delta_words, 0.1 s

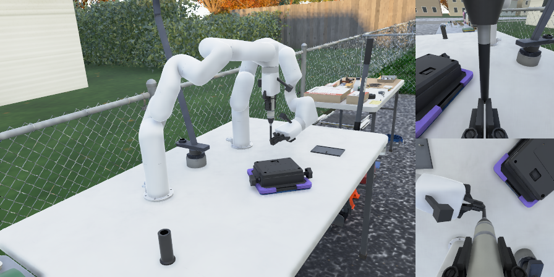R 267 391 1580, 0 100 0, -60 0 -80, 34. L 289 575 1595, -81 27 -52, -54 0 84, 2. Camera 677, -2 32 95, 100 7 0

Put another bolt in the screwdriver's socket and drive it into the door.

R up 2 tipaway 0 close 34 L right 0 tipaway 0 close 1
